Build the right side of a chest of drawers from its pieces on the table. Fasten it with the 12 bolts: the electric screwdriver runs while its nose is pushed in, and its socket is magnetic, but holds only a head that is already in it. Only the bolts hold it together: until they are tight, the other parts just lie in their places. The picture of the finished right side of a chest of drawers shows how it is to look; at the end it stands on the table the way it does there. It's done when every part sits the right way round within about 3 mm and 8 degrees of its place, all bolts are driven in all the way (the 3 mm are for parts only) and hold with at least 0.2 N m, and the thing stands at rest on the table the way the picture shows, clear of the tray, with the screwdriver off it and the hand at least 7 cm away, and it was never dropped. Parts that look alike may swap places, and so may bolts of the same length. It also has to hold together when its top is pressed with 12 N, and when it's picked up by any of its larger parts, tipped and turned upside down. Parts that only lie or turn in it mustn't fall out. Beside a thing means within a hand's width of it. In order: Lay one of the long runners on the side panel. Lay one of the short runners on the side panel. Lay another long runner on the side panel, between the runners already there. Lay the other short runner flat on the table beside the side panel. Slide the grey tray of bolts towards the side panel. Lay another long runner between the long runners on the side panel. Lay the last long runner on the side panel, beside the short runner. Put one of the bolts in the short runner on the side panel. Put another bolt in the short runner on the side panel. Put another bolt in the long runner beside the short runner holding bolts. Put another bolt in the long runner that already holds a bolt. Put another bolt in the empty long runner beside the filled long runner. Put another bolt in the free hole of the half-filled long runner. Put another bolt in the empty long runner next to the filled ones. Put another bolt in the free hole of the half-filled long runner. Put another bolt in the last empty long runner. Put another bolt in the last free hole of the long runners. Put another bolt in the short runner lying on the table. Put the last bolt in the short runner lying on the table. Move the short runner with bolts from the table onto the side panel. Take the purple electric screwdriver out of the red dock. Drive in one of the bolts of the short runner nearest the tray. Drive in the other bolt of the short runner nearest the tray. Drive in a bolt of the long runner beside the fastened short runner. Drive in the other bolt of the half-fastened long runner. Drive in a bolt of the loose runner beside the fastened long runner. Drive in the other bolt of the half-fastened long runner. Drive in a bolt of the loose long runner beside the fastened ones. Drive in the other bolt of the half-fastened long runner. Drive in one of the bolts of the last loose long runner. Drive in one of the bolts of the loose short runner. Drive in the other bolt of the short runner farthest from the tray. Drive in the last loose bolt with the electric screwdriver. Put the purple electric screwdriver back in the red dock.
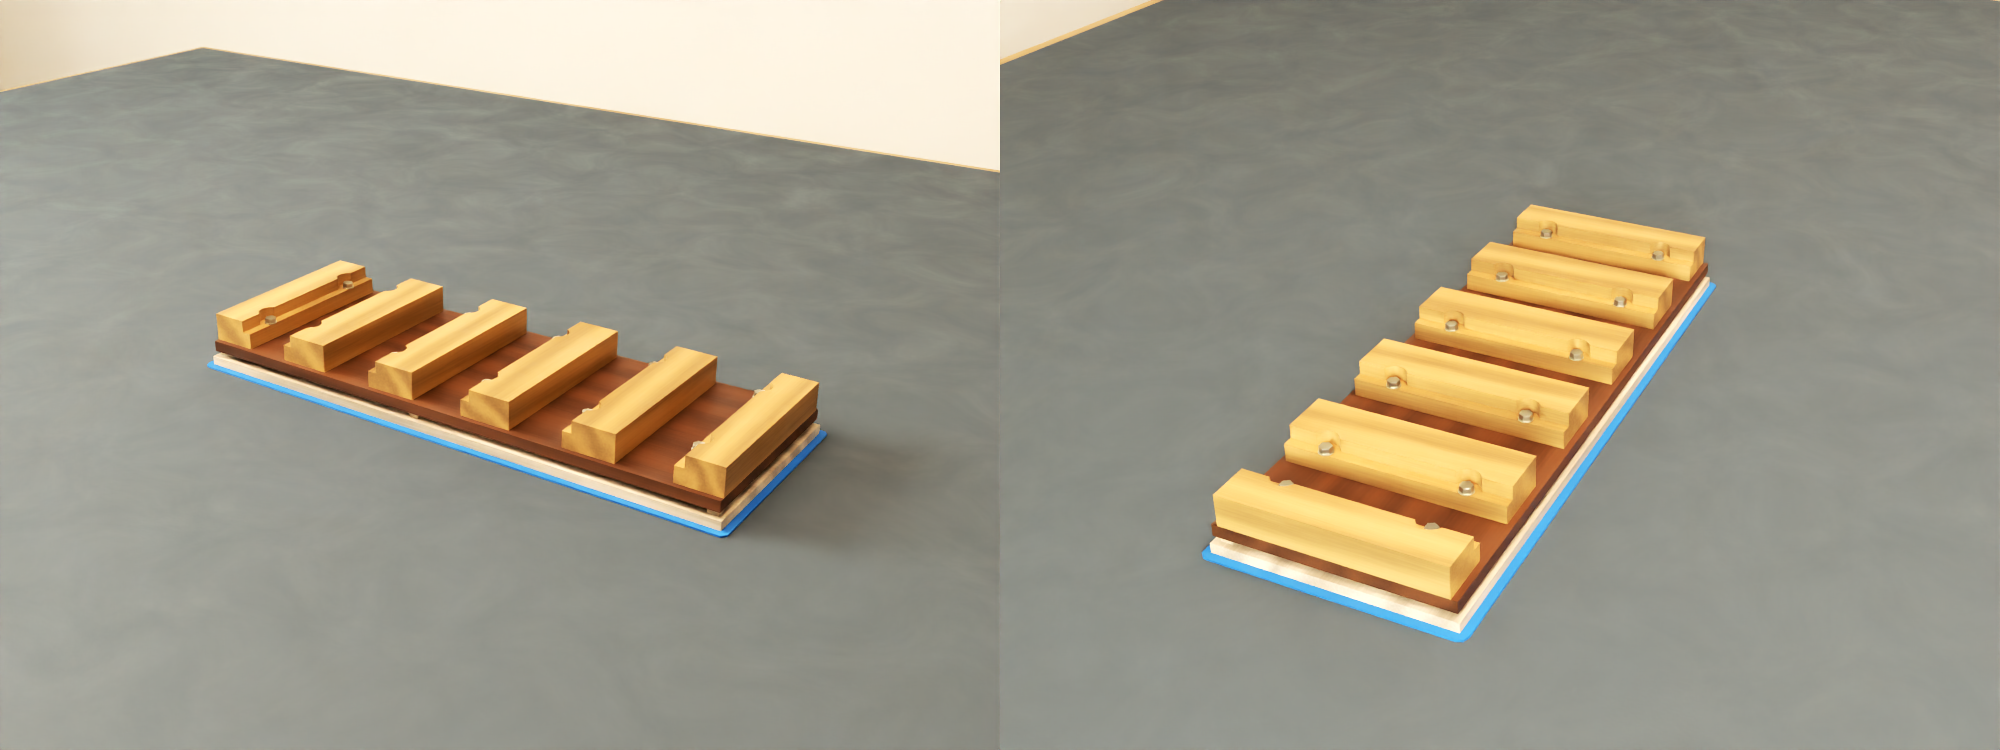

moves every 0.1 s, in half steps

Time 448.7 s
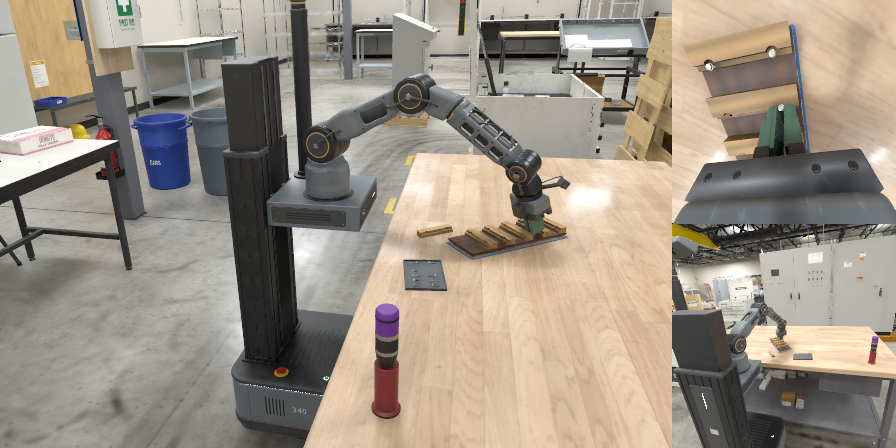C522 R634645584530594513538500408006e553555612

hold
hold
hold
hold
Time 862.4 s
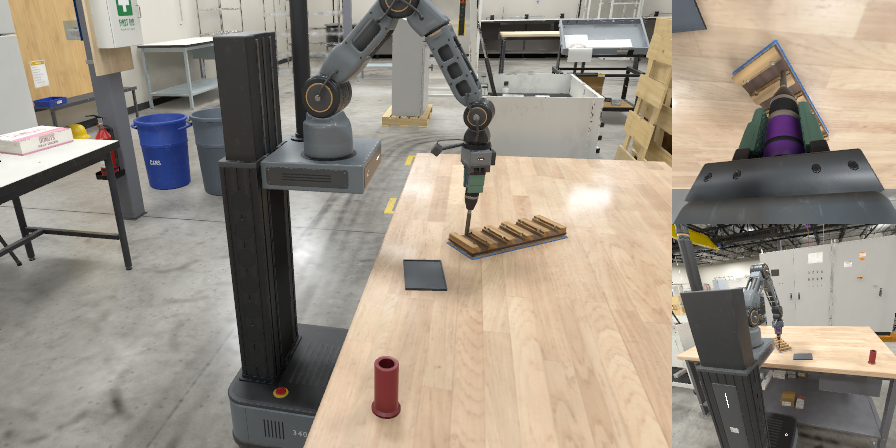C522 R589614585500600502498498600036e542496601

hold
hold
hold
hold
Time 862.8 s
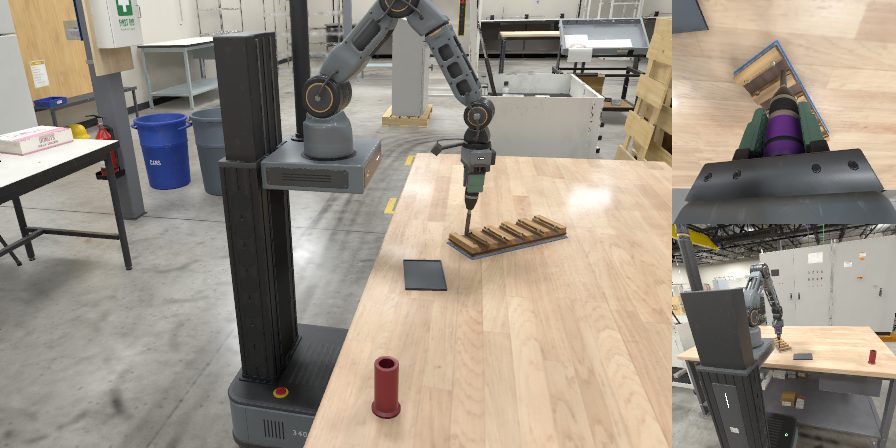C522 R589614584499600502498498600036e542496601

hold
hold
R503502497
R503504497
R503506497
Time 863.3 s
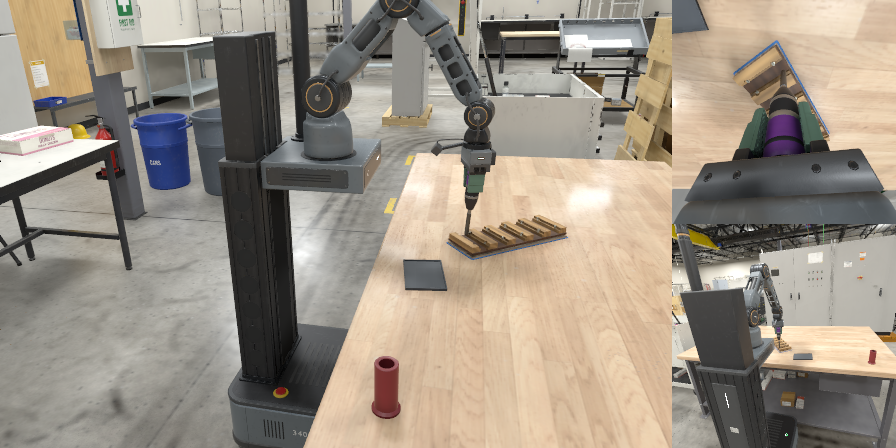C522 R589614584499600502498498600036e543496601

hold
hold
R501506496
hold
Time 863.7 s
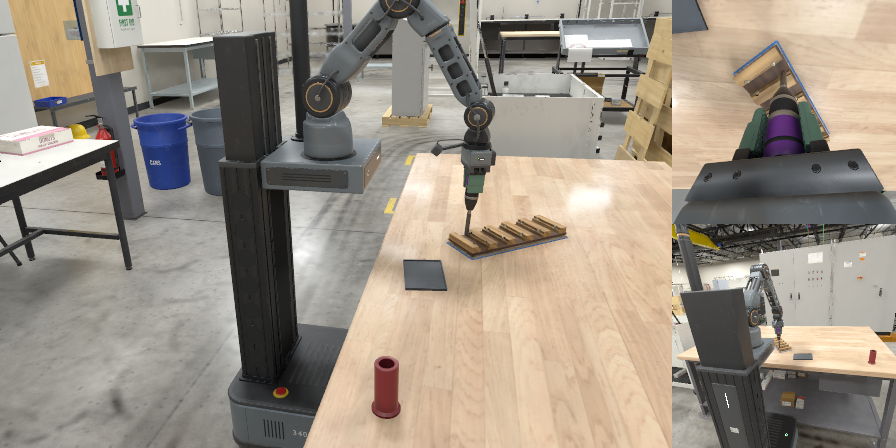C522 R589614584499600502498498600036e543496601

hold
R503506497
hold
hold
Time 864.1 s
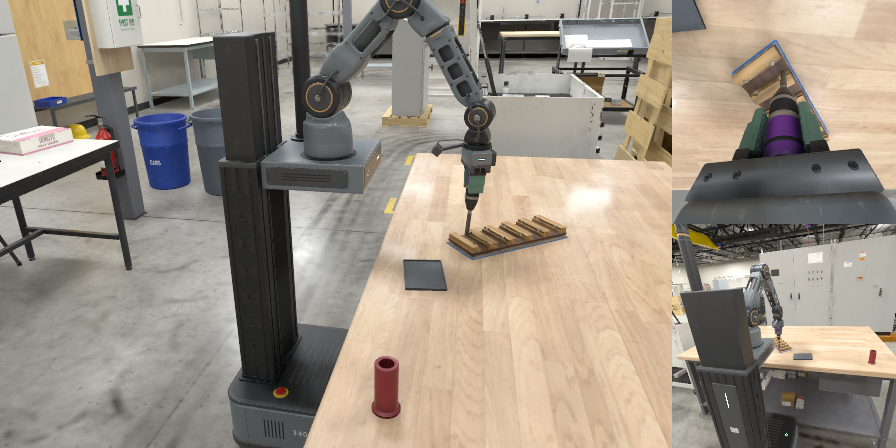C522 R589614584499600503498497600036e543496601

R499508496
hold
hold
hold
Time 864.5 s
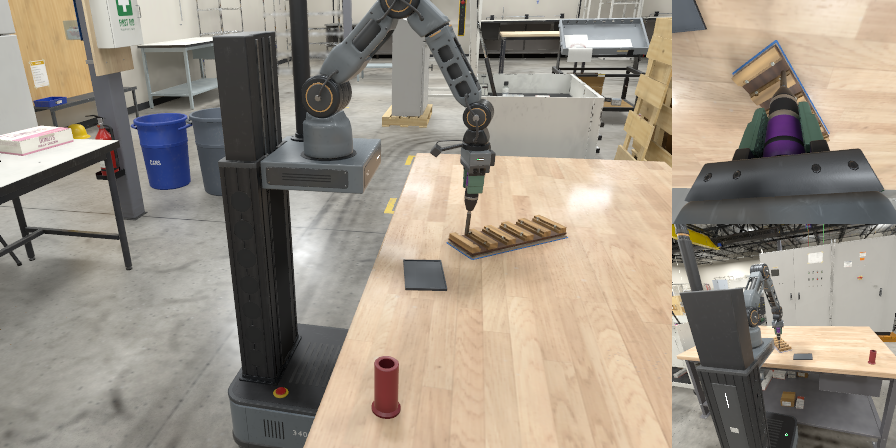C522 R589615585500600502498498600036e543496601

hold
hold
hold
hold
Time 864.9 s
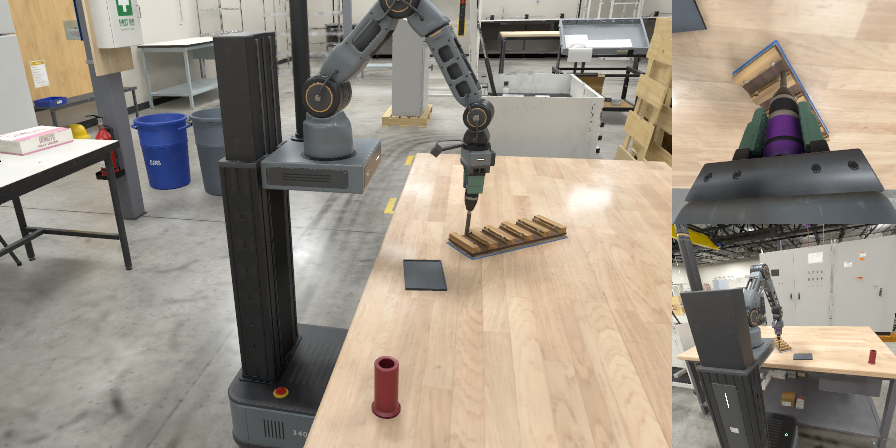C522 R589615585500600502498498600036e543496601

hold
hold
hold
hold
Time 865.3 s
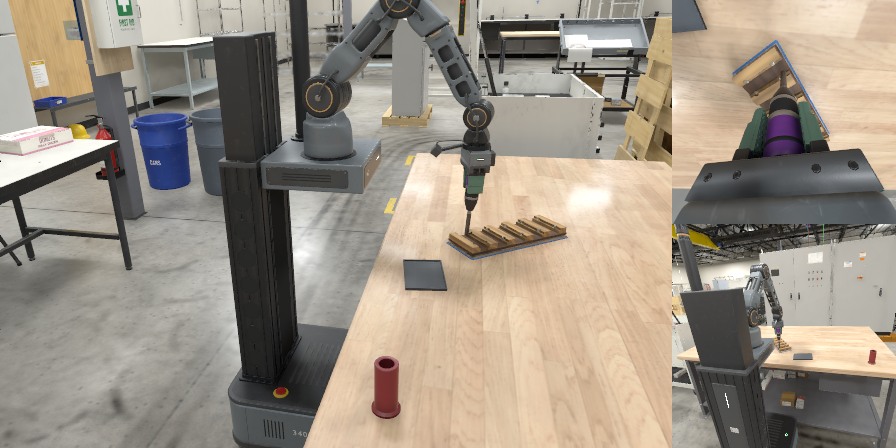C522 R589615585500600502498498600036e543496601

hold
hold
hold
hold
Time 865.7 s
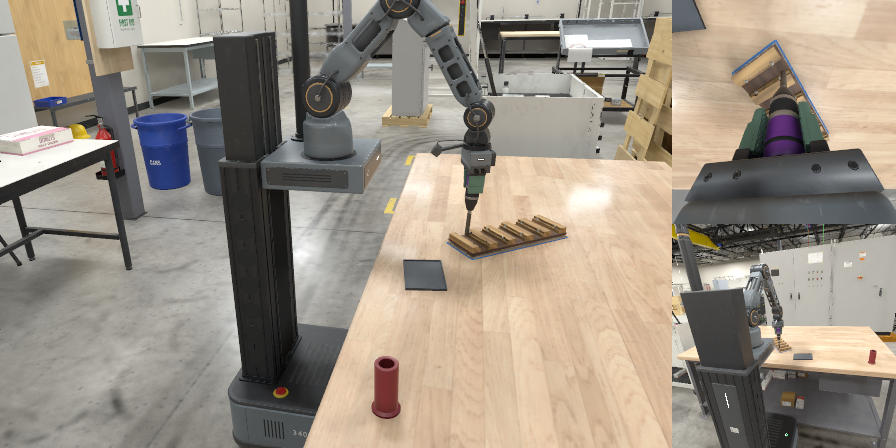C522 R589615585500600503498497600036e543496601

hold
hold
hold
R501506496
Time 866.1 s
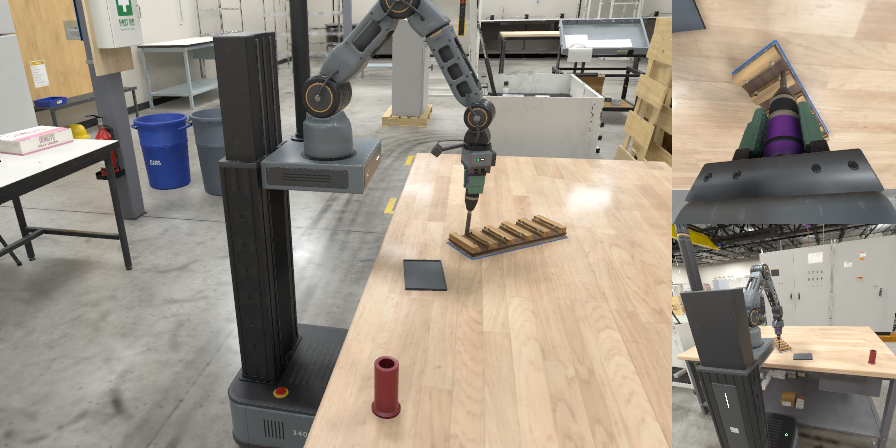C522 R589615584499600503498497600036e543496600

hold
hold
hold
hold
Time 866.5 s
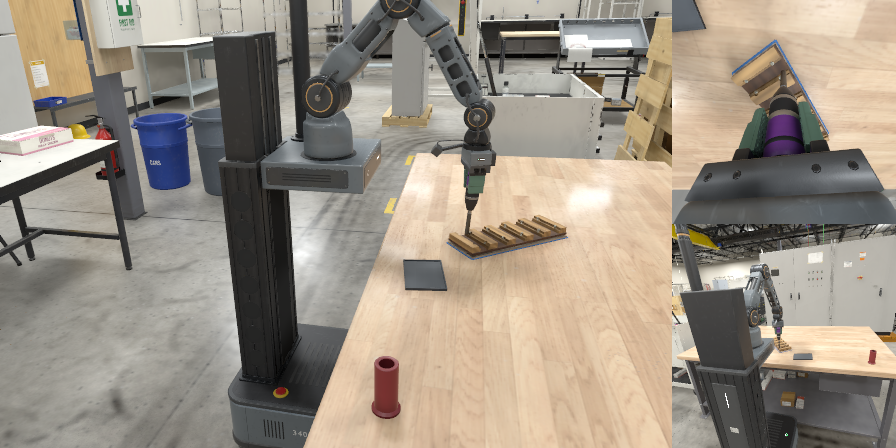C522 R589615584499600503498497600036e543496601

hold
hold
hold
hold
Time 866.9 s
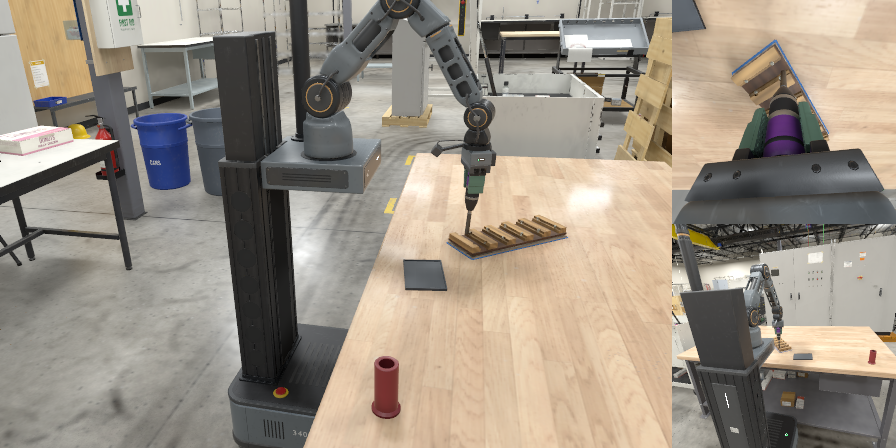C522 R589615585500600503498497600036e543496601

hold
hold
hold
hold
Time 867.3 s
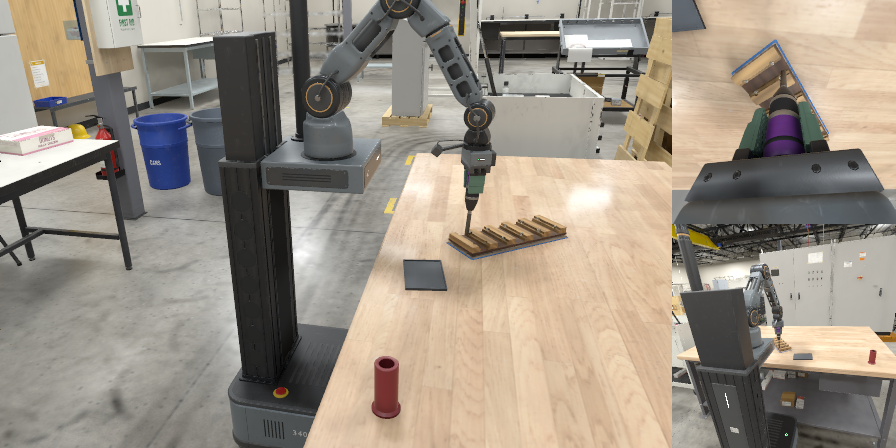C522 R589615585500600503498497600036e543496601

hold
hold
hold
hold
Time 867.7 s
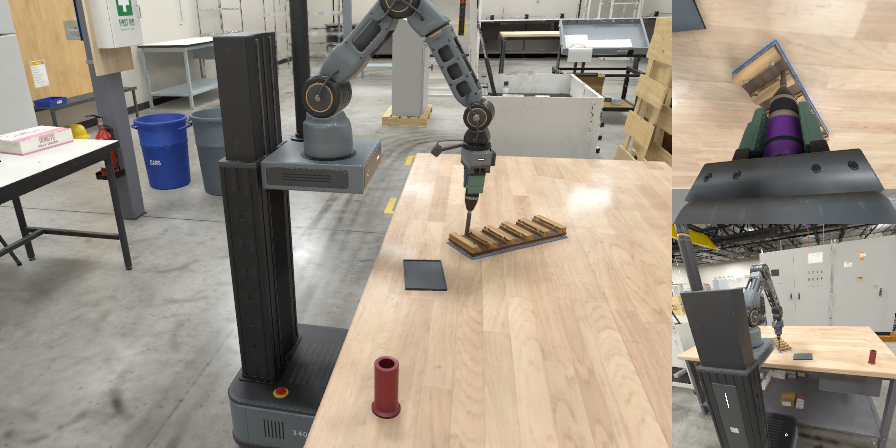C522 R589615585500600502498498600036e543496601

hold
hold
hold
hold
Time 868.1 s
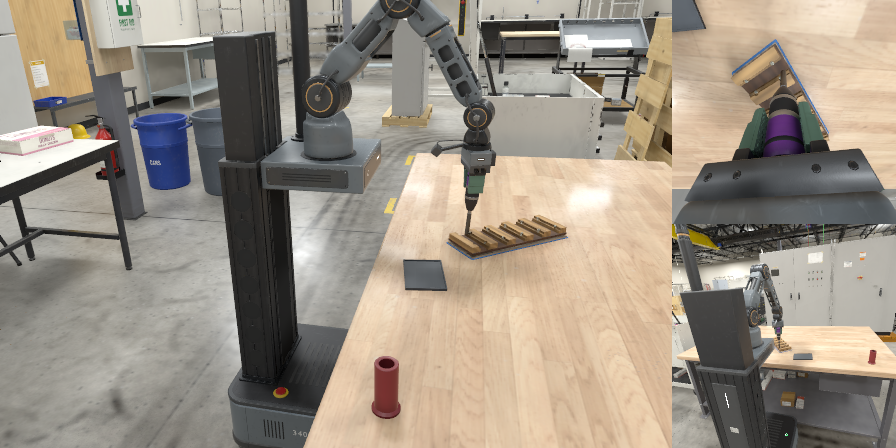C522 R589615585500600502498498600036e543496601

hold
hold
hold
hold
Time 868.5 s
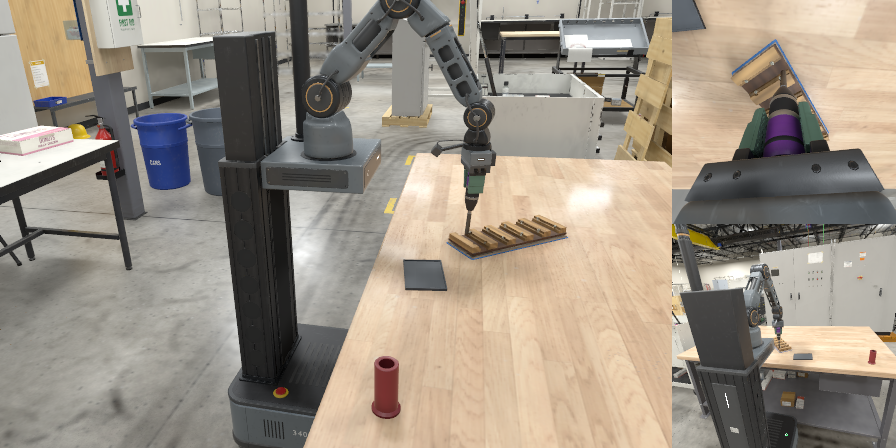C522 R589615585500600503498497600036e543496601

hold
hold
hold
hold
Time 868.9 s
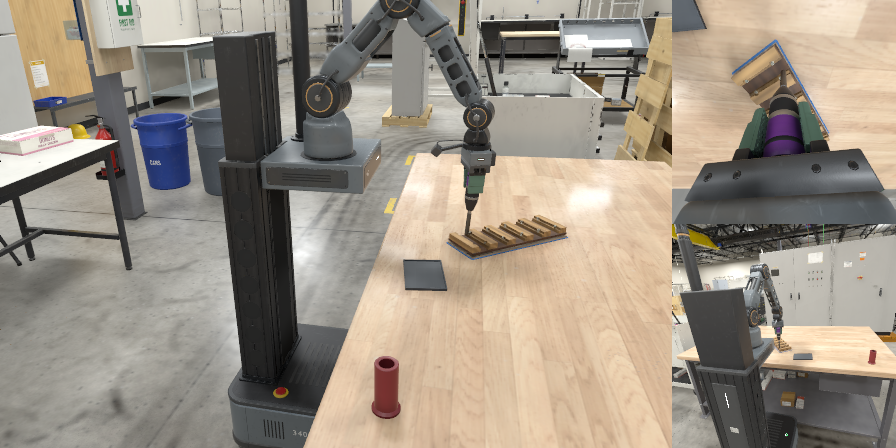C522 R589615585500600502498498600036e543496601

hold
hold
hold
hold
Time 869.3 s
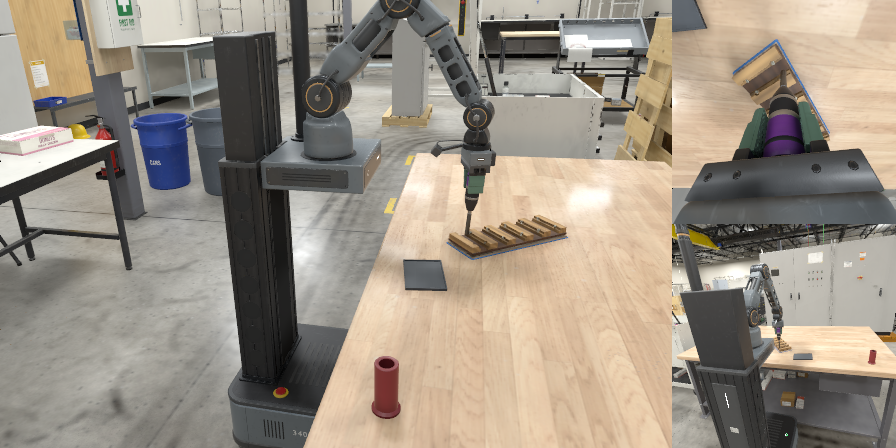C522 R589615584500600502498498600036e543496601

hold
hold
hold
hold
